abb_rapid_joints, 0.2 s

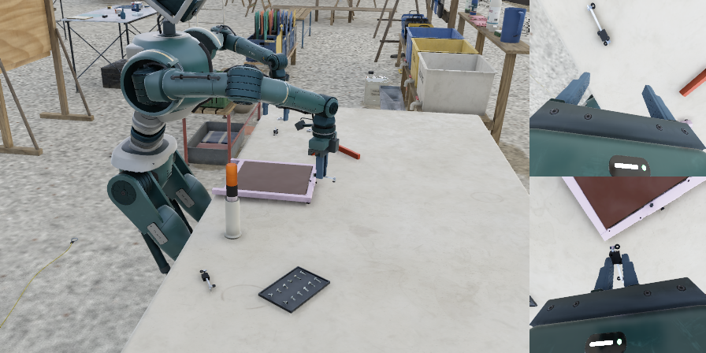R joints 100 25 -117 82 -77 69 70, 524 -128 100, 0 0 -100, 30 95 0, 16. L joints 74 94 -87 126 -95 80 92, 303 396 107, -2 -1 -100, 86 -51 -1, 93. Torso joints 354. Base. Camera 602 -1594 738, -15 90 -41, 99 17 1
T_ROB_R: MoveAbsJ [99.9,24.5,-117.0,81.8,-77.1,69.1,70.1], vmax, fine, tool0;
T_ROB_R: g_MoveTo 16.2;
T_ROB_L: MoveAbsJ [74.5,94.0,-86.6,126.1,-95.3,80.4,91.7], vmax, fine, tool0;
T_ROB_L: g_MoveTo 93.2;
Set_torso [354.4];
Set_base [0.0,0.0,0.0];

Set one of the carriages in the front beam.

T_ROB_R: MoveAbsJ [100.6,17.4,-117.8,80.6,-74.9,67.9,91.3], vmax, fine, tool0;
T_ROB_R: g_MoveTo 0.0;
T_ROB_L: MoveAbsJ [72.5,98.3,-88.3,121.8,-95.5,75.9,100.3], vmax, fine, tool0;
T_ROB_L: g_MoveTo 57.6;
Set_torso [356.2];
Set_base [0.0,-0.1,0.0];
